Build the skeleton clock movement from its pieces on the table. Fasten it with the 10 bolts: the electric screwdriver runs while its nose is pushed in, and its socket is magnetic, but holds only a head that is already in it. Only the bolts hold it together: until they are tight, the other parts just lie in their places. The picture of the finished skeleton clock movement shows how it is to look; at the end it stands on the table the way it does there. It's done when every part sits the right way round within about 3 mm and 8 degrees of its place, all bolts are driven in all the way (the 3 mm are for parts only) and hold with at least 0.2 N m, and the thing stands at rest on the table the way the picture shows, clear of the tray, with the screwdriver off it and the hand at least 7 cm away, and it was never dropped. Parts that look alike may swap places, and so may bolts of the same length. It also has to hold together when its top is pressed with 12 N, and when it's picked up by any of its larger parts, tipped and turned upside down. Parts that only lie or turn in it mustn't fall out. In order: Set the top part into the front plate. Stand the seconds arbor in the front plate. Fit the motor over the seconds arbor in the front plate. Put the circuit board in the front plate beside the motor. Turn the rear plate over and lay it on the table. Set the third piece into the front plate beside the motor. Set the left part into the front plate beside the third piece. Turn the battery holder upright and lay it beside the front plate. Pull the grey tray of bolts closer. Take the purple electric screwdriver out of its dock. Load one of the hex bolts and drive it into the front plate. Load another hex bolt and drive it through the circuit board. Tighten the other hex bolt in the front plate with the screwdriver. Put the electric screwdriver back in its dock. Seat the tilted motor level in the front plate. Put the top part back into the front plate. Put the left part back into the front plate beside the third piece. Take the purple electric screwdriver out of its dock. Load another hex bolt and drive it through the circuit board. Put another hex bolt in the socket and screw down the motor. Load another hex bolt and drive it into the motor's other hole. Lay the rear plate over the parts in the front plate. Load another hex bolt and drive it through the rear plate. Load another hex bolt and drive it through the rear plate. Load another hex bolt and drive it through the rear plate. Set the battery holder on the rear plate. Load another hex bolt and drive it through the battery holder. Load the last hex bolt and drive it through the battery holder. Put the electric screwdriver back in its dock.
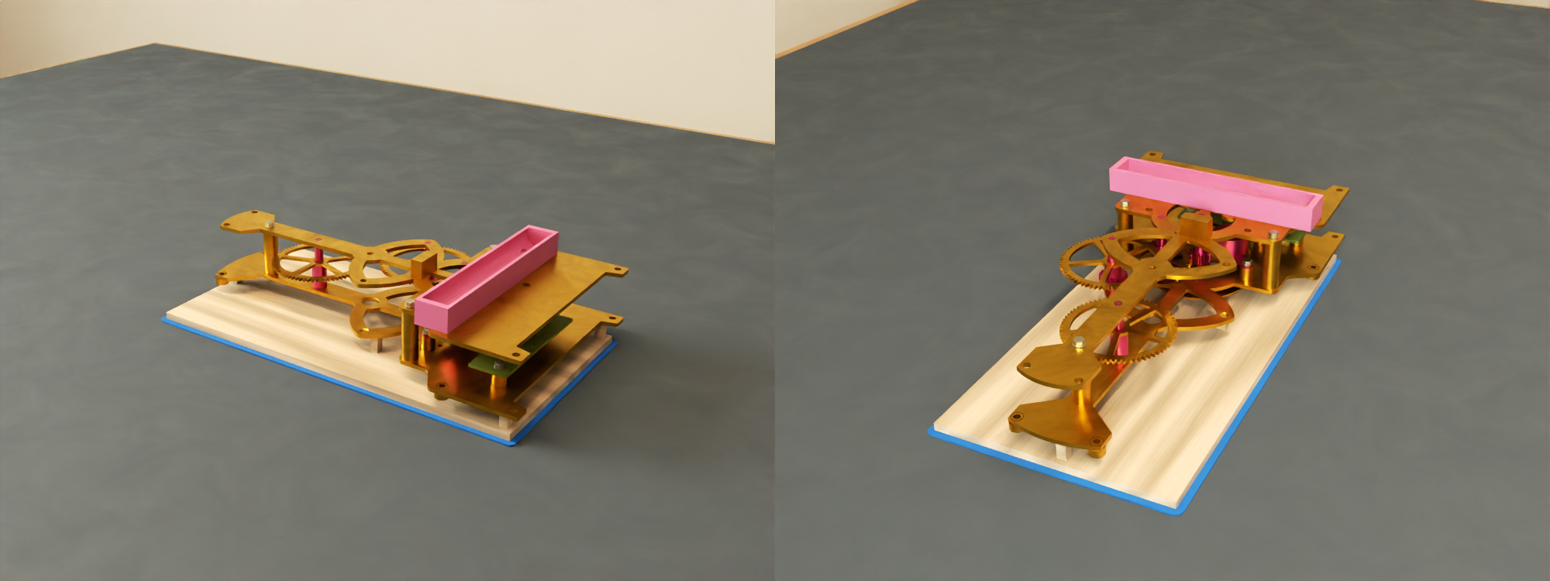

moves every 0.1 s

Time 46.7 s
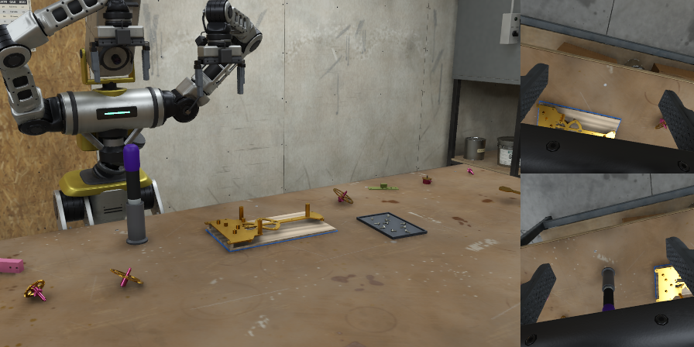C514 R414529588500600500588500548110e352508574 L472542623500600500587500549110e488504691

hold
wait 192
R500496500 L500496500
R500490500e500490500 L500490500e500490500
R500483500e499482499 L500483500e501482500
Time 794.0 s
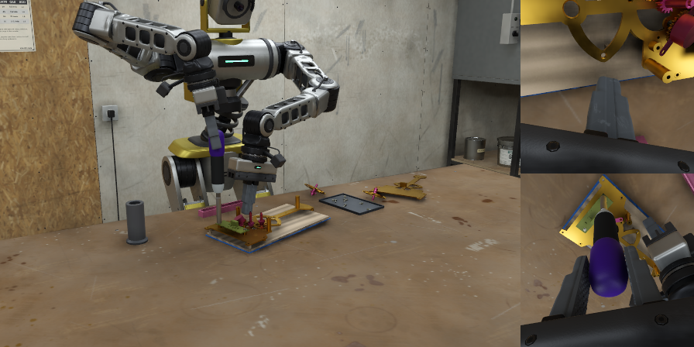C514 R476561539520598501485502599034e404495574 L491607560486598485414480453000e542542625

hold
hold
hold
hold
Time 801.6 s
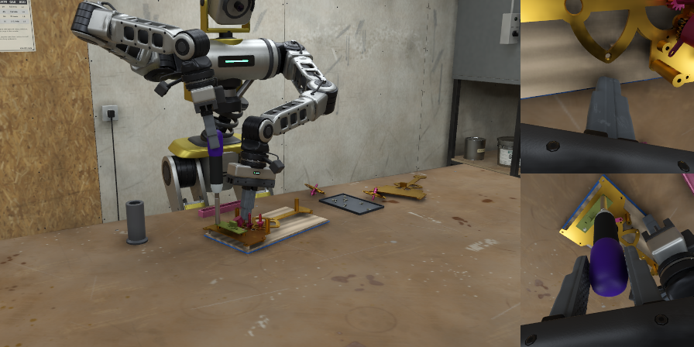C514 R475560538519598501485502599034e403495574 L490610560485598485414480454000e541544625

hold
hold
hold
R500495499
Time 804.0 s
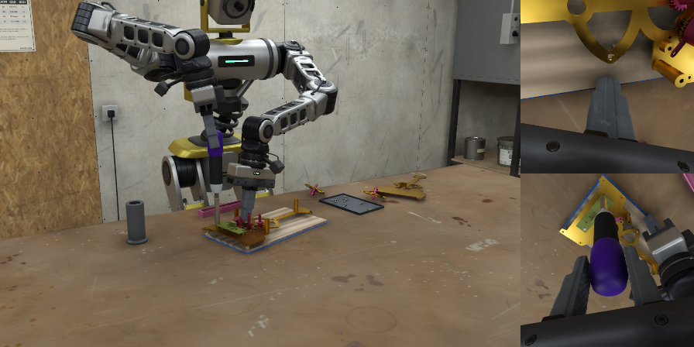C514 R475560538519598500485503599034e403495574 L490611560485598485414480453000e541544625

hold
hold
hold
hold
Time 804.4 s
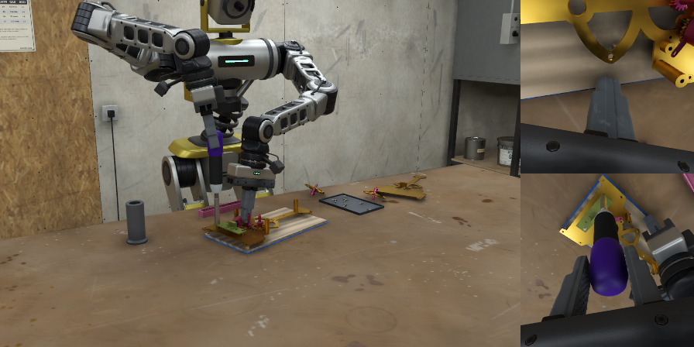C514 R475560538519598501485502599034e403495574 L490611560485598485414480453000e541544625

R500496500
R500495500
hold
hold
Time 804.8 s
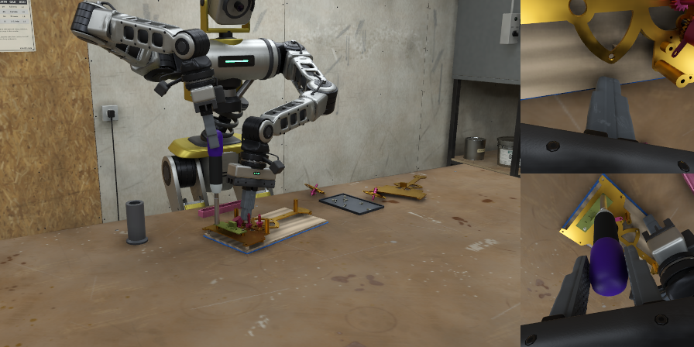C514 R475560538519598500485503599034e403495574 L490611560485598485414480453000e541544625

hold
hold
hold
hold
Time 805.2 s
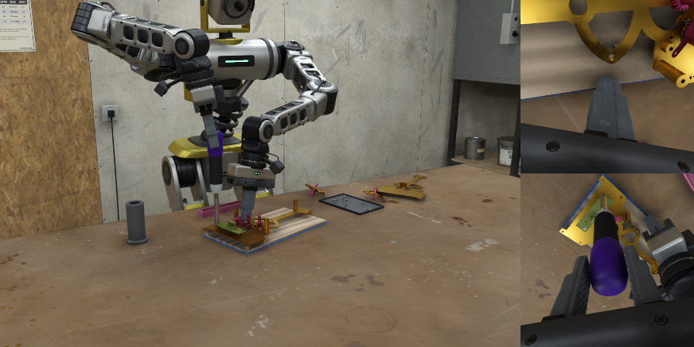C514 R475560538519598500485503599034e403495574 L490611560485598485414480453000e541544625

hold
hold
hold
hold
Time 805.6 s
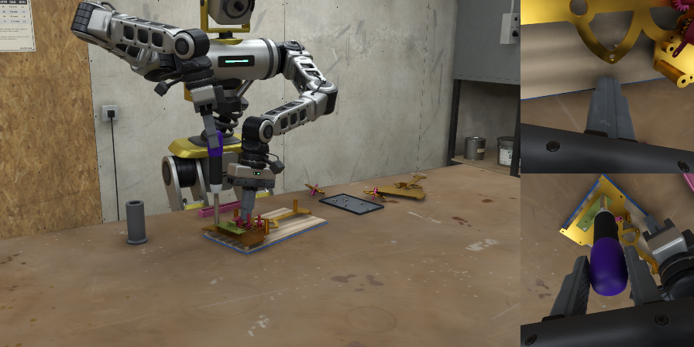C514 R475560538519598500485503599034e403495574 L490611560485598485414480453000e541544625

hold
hold
hold
hold
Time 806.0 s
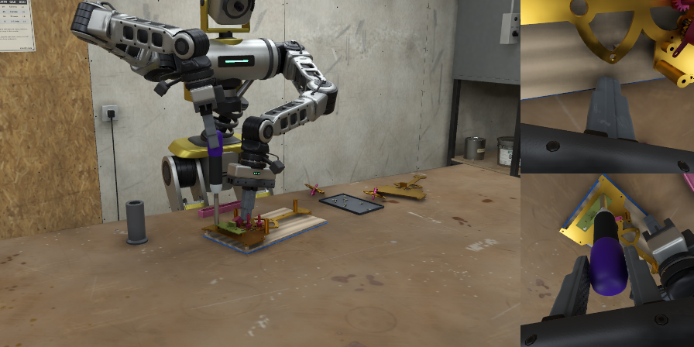C514 R475560538520598500485503599034e403495574 L490611560486598485414480453000e541544625

hold
hold
hold
hold
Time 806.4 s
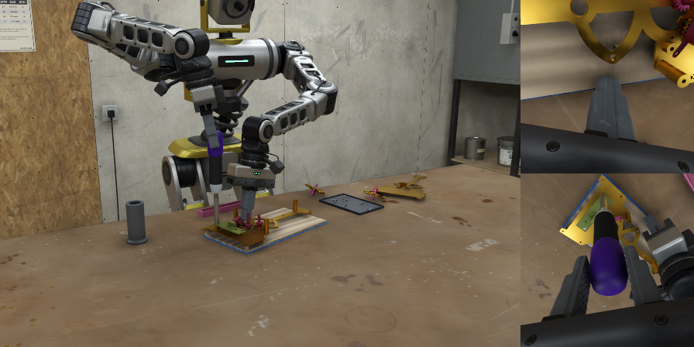C514 R475560538520598500485503599034e403495574 L490611560485598485414480453000e541544625

hold
hold
hold
hold
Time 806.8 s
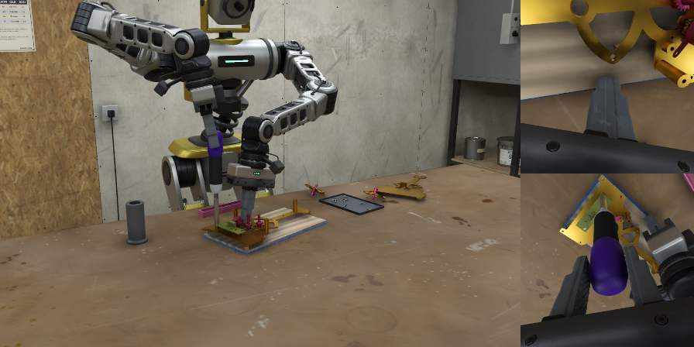C514 R475560538520598500485503599034e403495574 L490611560485598485414480453000e541544625

hold
hold
hold
R501497500
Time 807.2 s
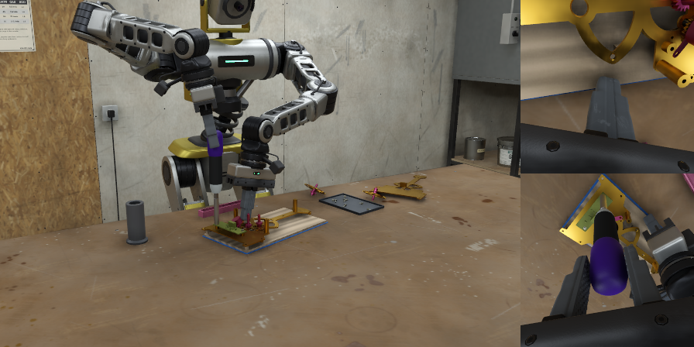C514 R475560538520598500485503599034e403495574 L490611560485598485414480453000e541544625

R501496500
hold
hold
R500496501
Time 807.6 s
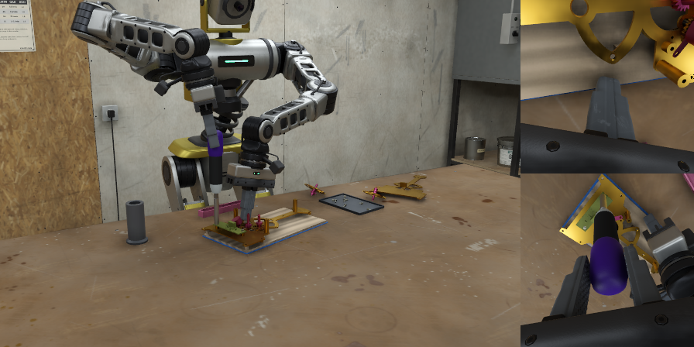C514 R475560538520598500485503599033e403495574 L490611560485598485414480453000e541544625

hold
hold
hold
hold
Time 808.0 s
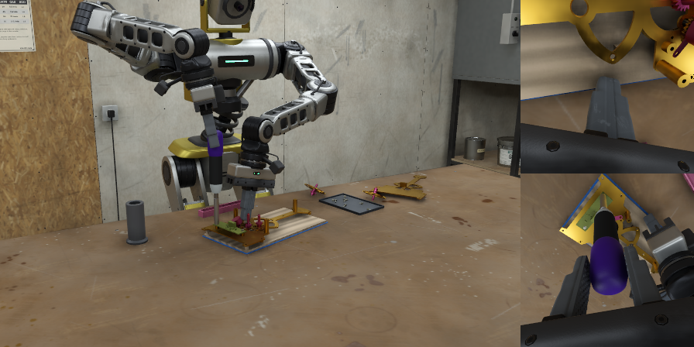C514 R475560538520598500485503599034e403495574 L490611560485598485414480453000e541544625

hold
hold
hold
hold
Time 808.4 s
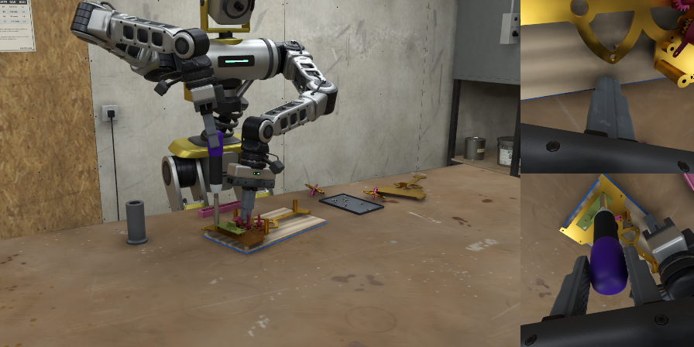C514 R475560538520598500485503599034e403495574 L490611560485598485414480453000e541544625

hold
hold
hold
hold
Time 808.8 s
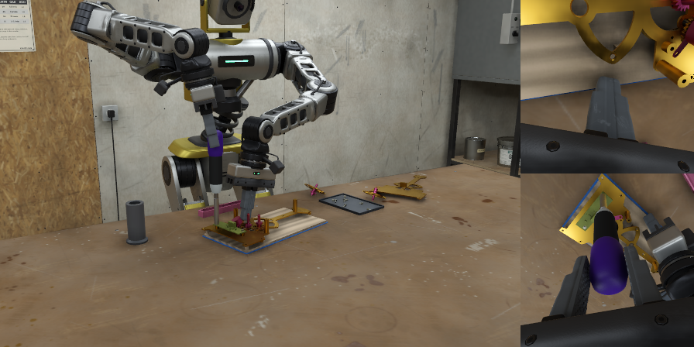C514 R475560538520598500485503599034e403495574 L490611560485598485414480453000e541544625

hold
hold
hold
hold
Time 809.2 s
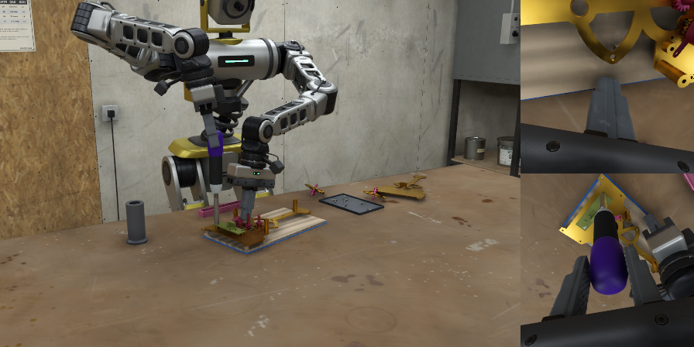C514 R475560538520598500485503599034e403495574 L490611560485598485414480453000e541544625

hold
hold
hold
hold
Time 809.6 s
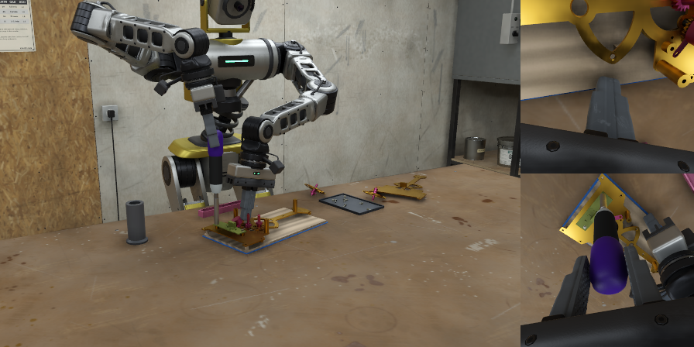C514 R475560538520598500485503599034e403495574 L490611560485598485414480453000e541544625

hold
hold
hold
R500497500
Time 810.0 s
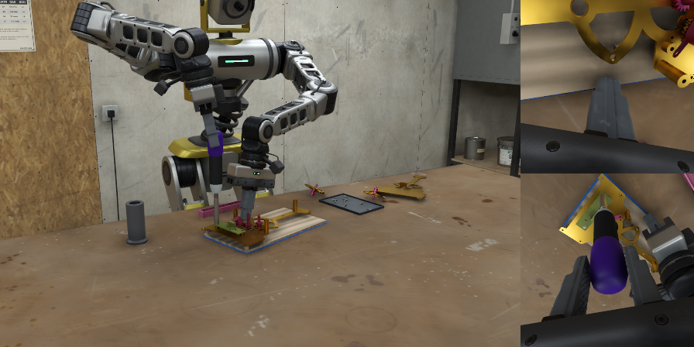C514 R475560538520598500485503599034e403495574 L490611560485598485414480453000e541544625

hold
hold
hold
hold
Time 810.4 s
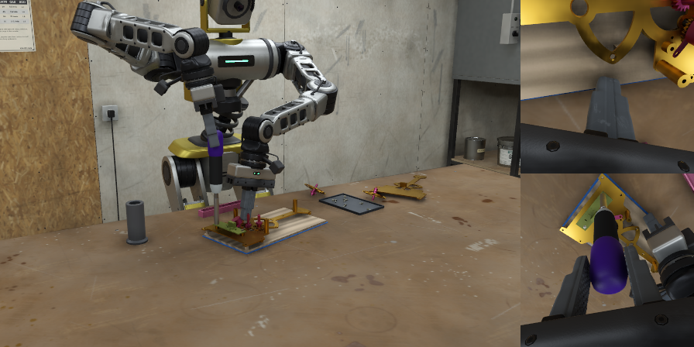C514 R475560538520598500485503599033e403495574 L490611560485598485414480453000e541544625

R500498500
R500497500
hold
hold
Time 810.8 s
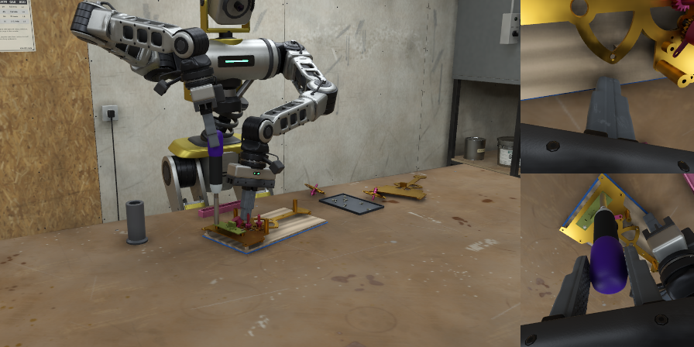C514 R475560538520598500485503599034e403495574 L490611560485598485414480453000e541544625

hold
hold
R500498500501500499500
hold
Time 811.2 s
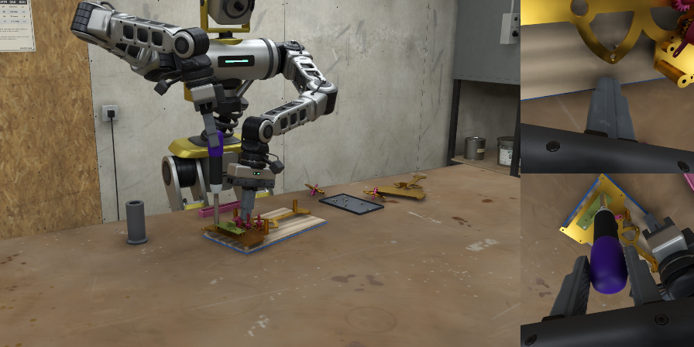C514 R475560538520598500485503599034e403495574 L490611560485598485414480453000e541544625

R499498500500500499500
R499499500500500500500
hold
R499499499500500500500
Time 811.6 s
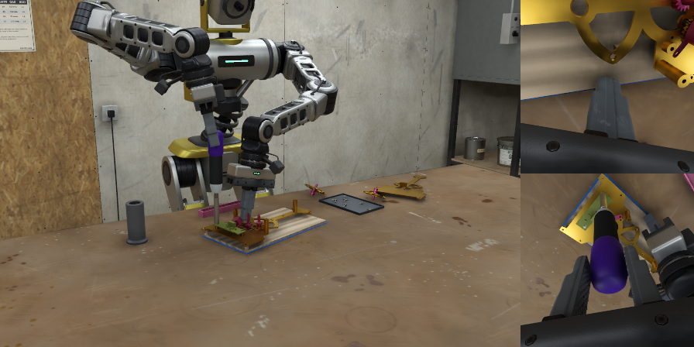C514 R475560539520598499485504599034e402495574 L490611560485598485414480453000e541544625

hold
hold
hold
hold
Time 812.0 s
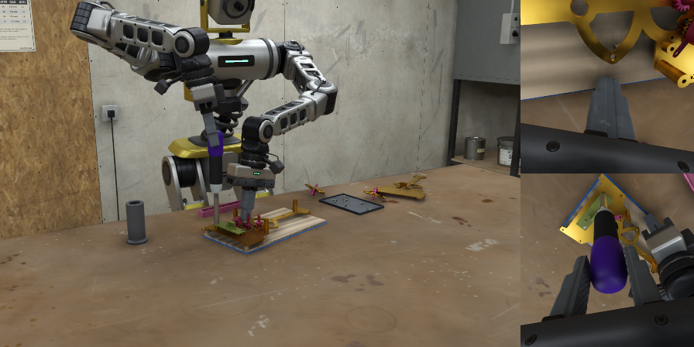C514 R475559539520598499485504599034e402495574 L490611560485598485414480453000e541544625

hold
hold
hold
hold
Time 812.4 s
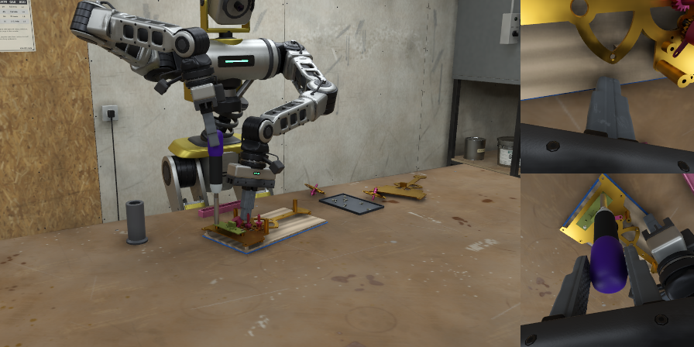C514 R475559539520598499485504599034e402495574 L490611560485598485414480453000e541544625

hold
R500501499500501499514
R500501499500500499508
R499501500500500500500
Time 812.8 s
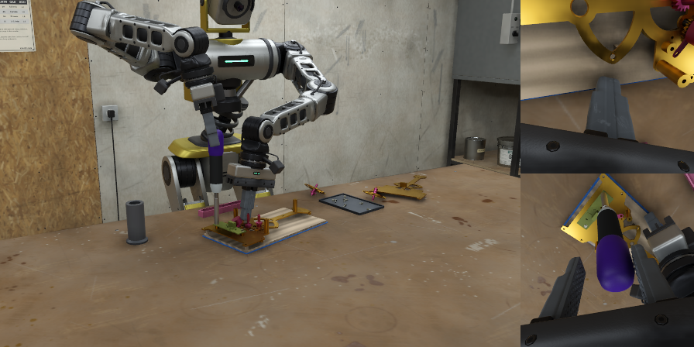C514 R475559538521598499485504599043e402495574 L490611560485598485414480453000e541544625

hold
hold
hold
hold
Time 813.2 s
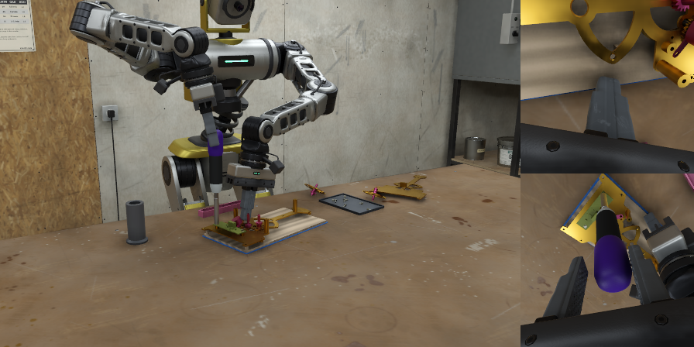C514 R475559539520598499485504599042e402495575 L490611560485598485414480453000e541544625

hold
hold
hold
hold
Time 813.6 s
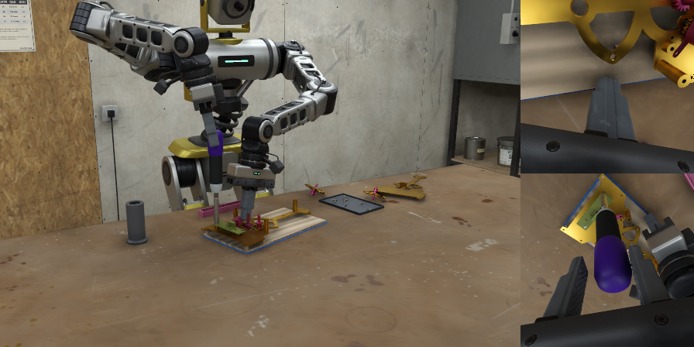C514 R475559539520598499485504599042e402495575 L490611560485598485414480453000e541544625

hold
hold
hold
hold
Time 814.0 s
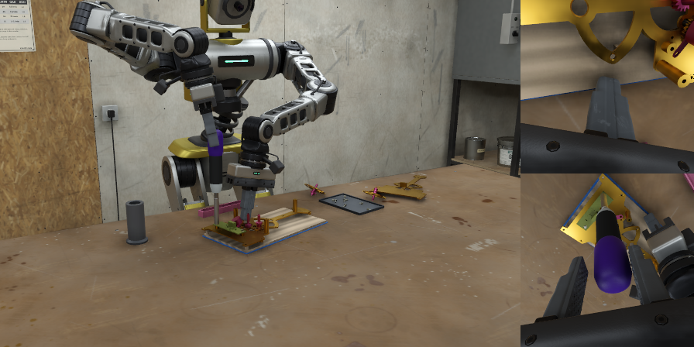C514 R475559539520598499485504599042e402495575 L490611560485598485414480453000e541544625

hold
hold
hold
hold
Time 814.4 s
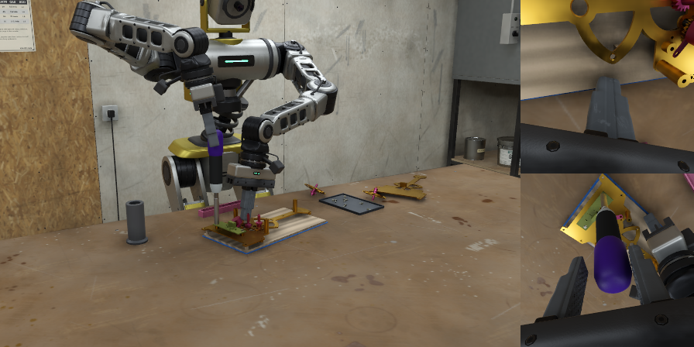C514 R475559539520598499485504599042e402495575 L490611560485598485414480453000e541544625

hold
hold
hold
hold
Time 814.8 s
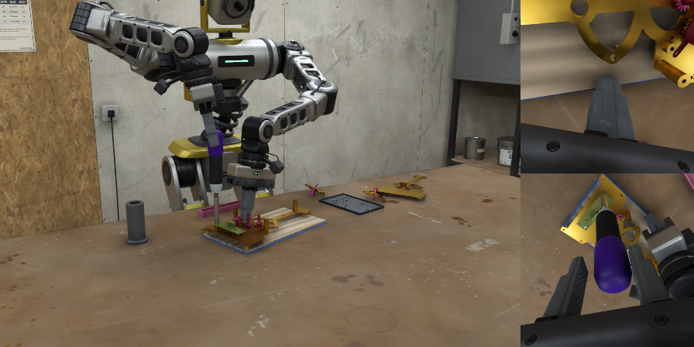C514 R475559539520598499485504599042e402495575 L490611560485598485414480453000e541544625

hold
hold
hold
hold
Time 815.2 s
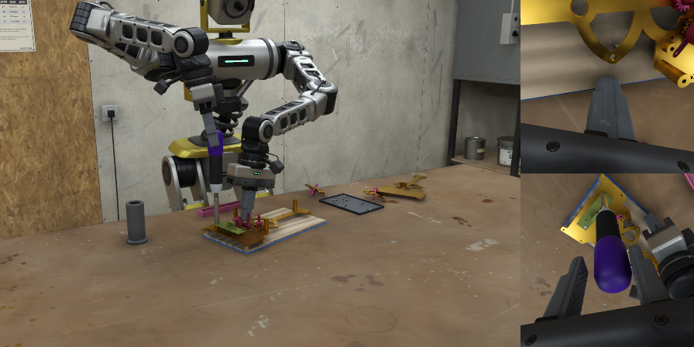C514 R475559539520598499485504599042e402495575 L490611560485598485414480453000e541544625

hold
hold
hold
hold
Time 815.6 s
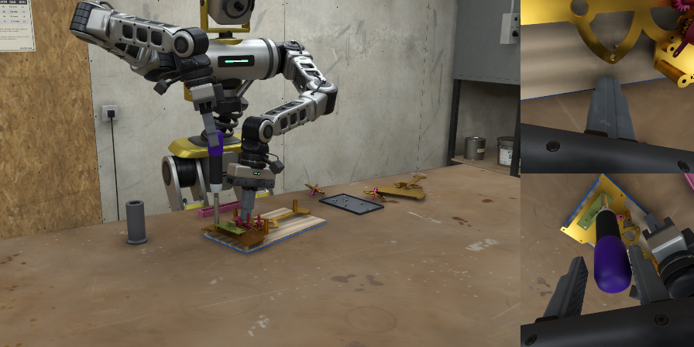C514 R475559539520598499485504599042e402495575 L490611560485598485414480453000e541544625

hold
hold
hold
hold
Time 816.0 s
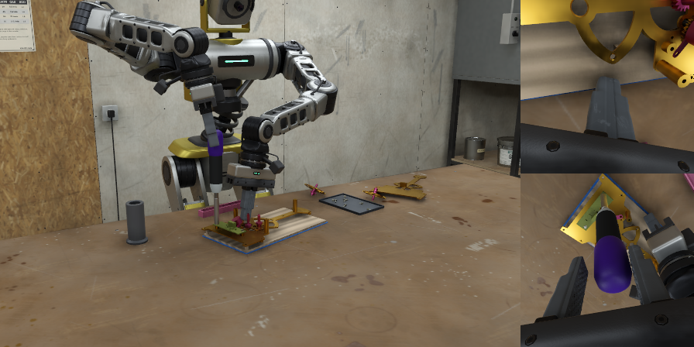C514 R475559539520598499485504599042e402495575 L490611560485598485414480453000e541544625

hold
hold
hold
hold
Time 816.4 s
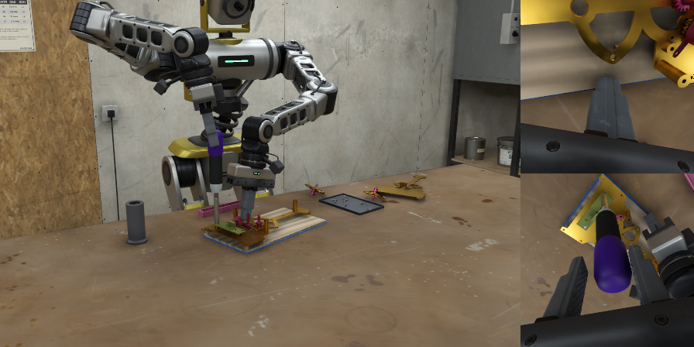C514 R475559539520598499485504599042e402495575 L490611560485598485414480453000e541544625

hold
hold
hold
hold
